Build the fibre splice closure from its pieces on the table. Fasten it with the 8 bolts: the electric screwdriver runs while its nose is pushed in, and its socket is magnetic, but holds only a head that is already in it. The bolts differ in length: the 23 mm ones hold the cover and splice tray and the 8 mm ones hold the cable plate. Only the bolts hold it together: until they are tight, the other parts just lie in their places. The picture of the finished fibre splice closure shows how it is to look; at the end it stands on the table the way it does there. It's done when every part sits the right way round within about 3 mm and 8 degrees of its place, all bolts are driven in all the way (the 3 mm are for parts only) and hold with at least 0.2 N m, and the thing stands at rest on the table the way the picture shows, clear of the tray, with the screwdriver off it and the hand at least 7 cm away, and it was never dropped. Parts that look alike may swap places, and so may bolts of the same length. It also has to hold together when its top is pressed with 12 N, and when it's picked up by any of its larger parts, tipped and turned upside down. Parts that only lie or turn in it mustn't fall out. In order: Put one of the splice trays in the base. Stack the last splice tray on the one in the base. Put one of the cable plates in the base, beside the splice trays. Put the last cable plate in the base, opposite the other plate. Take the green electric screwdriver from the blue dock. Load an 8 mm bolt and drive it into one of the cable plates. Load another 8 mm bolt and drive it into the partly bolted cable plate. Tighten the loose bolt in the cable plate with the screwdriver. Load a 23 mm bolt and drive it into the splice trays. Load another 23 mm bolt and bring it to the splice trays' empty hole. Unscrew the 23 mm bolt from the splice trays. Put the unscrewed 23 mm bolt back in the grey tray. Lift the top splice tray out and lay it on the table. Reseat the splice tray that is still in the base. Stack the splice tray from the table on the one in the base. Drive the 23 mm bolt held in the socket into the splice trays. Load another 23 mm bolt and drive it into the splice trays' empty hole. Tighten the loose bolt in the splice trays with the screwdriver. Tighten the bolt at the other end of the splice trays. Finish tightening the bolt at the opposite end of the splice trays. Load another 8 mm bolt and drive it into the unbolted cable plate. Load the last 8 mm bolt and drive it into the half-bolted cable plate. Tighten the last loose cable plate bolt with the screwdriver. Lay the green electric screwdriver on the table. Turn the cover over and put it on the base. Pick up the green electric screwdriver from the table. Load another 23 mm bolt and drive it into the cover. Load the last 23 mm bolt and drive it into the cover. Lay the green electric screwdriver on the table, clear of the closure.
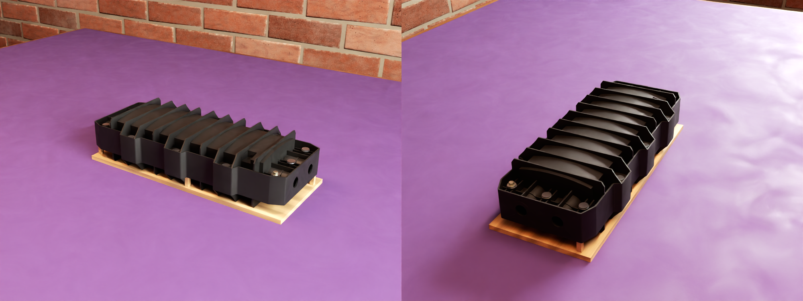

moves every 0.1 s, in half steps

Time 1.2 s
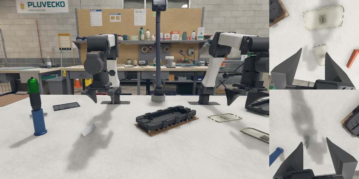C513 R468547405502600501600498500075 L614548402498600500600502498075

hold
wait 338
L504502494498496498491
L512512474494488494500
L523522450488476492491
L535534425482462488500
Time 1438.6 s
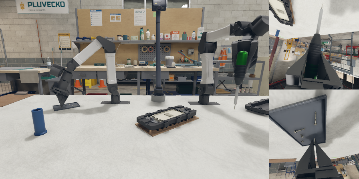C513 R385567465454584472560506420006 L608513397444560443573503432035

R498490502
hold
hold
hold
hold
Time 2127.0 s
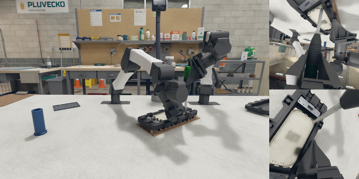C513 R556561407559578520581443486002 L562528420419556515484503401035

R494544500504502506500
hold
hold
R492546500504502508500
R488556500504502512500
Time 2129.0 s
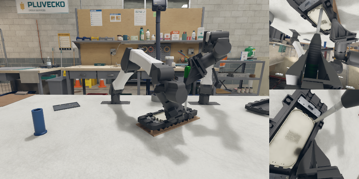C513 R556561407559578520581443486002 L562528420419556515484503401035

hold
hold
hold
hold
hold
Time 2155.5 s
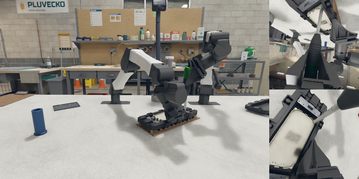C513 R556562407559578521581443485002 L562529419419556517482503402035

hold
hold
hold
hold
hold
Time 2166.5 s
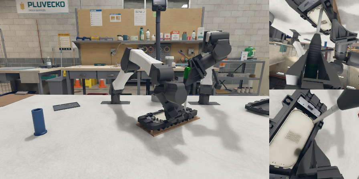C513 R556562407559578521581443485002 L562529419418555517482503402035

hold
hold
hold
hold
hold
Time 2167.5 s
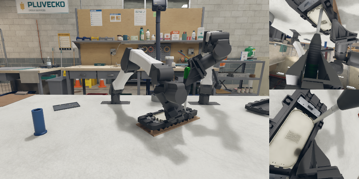C513 R556562407559578521581443485002 L562529419418555517482503402035

hold
hold
hold
hold
hold
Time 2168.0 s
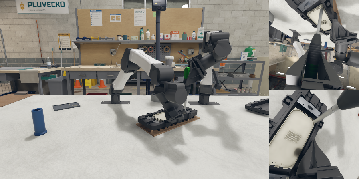C513 R556562407559578521581443485002 L562529419418555517482503402035

L490482500498502508500
L490458506490502512500
L492450508486500512500
L498454506488498508500
hold
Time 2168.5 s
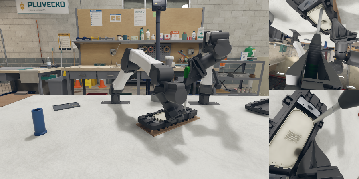C513 R556561407559578521580443485002 L562528420418555516482502402035

L494456504488500512500
L490468502494502512500
L488488496500502510500
L488498494504502508500
L488504494504502506500
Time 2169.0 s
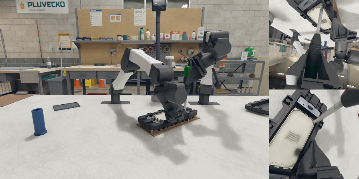C513 R556561407559578521580443485002 L562528420418555516483502402035

L488506494
L490502496504502504500
hold
L492496496
hold
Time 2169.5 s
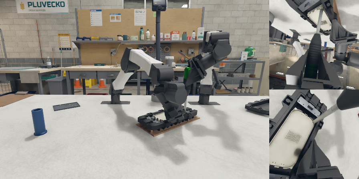C513 R556562407559578521580443485002 L562529419419556517483504402035

hold
hold
hold
hold
hold
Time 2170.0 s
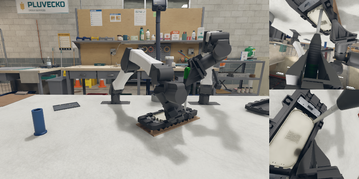C513 R556562407559578521580443485002 L562529419419556517483504402035

hold
hold
hold
hold
hold
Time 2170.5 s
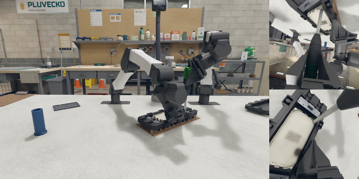C513 R556562407559578521580443485002 L562529419419556517483504402035

hold
hold
hold
hold
hold
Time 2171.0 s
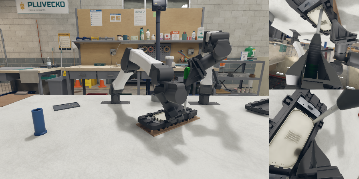C513 R556562407559578521580443485002 L562529419419556517483504402035

hold
hold
hold
hold
hold
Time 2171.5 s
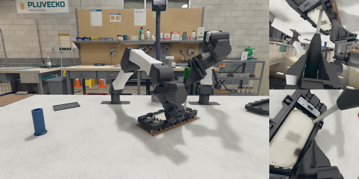C513 R556562407559578521580443485002 L562529419419556517483504402035

hold
hold
hold
hold
hold
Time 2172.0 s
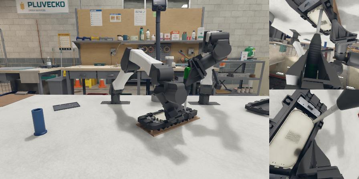C513 R556562407559578521580443485002 L562529419419556517483504402035

hold
hold
hold
hold
hold
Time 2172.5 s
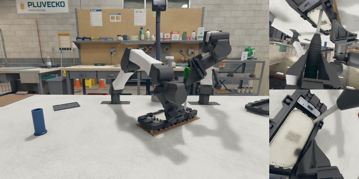C513 R556562407559578521580443485002 L562529419419556517483504402035

hold
hold
hold
hold
hold
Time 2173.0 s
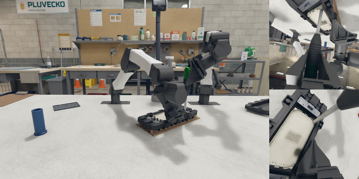C513 R556562407559578521580443485002 L562529419419556517483504402035

hold
hold
hold
hold
hold
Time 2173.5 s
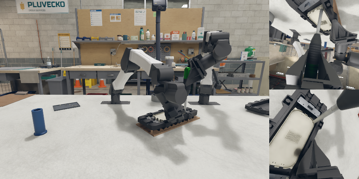C513 R556562407559578521580443485002 L562529419419556517483504402035

hold
hold
hold
hold
hold
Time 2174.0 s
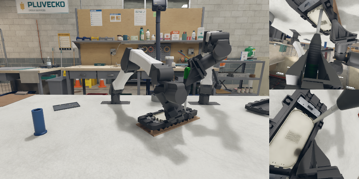C513 R556562407559578521580443485002 L562529419419556517483504402035

hold
hold
hold
hold
hold
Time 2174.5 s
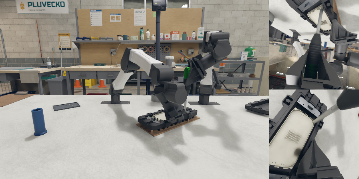C513 R556562407559578521580443485002 L562529419419556517483504402035

hold
hold
hold
hold
hold
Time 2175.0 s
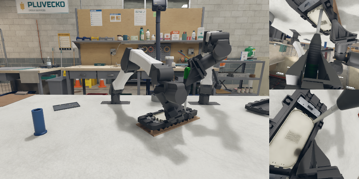C513 R556562407559578521580443485002 L562529419419556517483504402035

hold
hold
hold
hold
hold
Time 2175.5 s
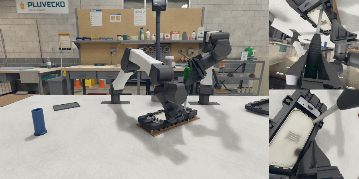C513 R556562407559578521580443485002 L562529419419556517483504402035

hold
hold
hold
hold
hold
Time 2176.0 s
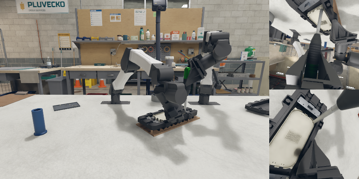C513 R556562407559578521580443485002 L562529419419556517483504402035

hold
hold
hold
hold
hold
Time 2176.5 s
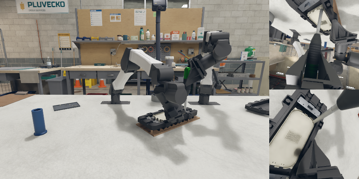C513 R556562407559578521580443485002 L562529419419556517483504402035

hold
hold
hold
hold
hold
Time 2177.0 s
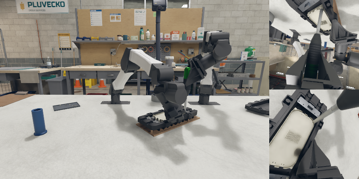C513 R556562407559578521580443485002 L562529419419556517483504402035

hold
hold
hold
hold
hold
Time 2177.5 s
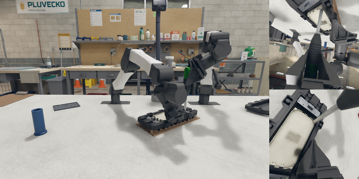C513 R556562407559578521580443485002 L562529419419556517483504402035

hold
hold
hold
hold
hold
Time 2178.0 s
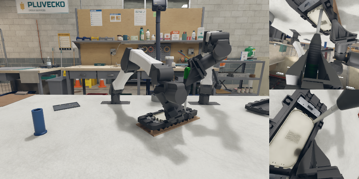C513 R556562407559578521580443485002 L562529419419556517483504402035

hold
hold
hold
hold
hold
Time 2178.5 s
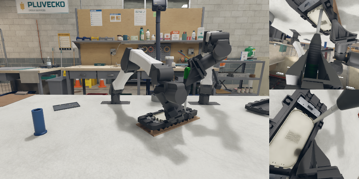C513 R556562407559578521580443485002 L562529419419556517483504402035

hold
hold
hold
hold
hold
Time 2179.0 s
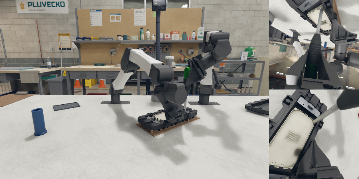C513 R556562407559578521580443485002 L562529419419556517483504402035

hold
hold
hold
hold
hold
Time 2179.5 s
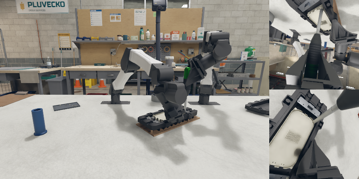C513 R556562407559578521580443485002 L562529419419556517483504402035

hold
hold
hold
hold
hold
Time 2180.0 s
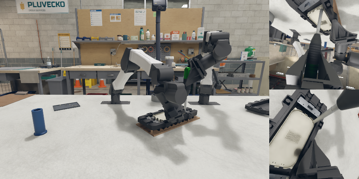C513 R556562407559578521580442485002 L562529419419556517483504402035

hold
hold
hold
hold
hold
